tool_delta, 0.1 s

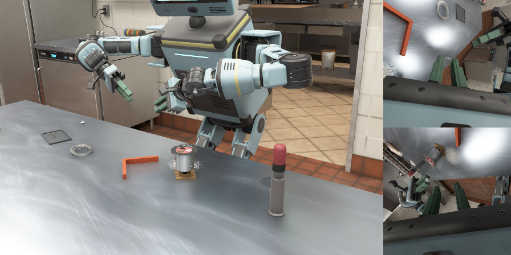R -253 405 1488, 65 58 -49, -13 72 68, 28. L -131 417 1371, -67 55 50, -10 -74 67, 17. Base. Camera 630, -1 34 94, 100 3 0

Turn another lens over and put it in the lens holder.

R502510479487504459500 L495481489515489529497 B500500500
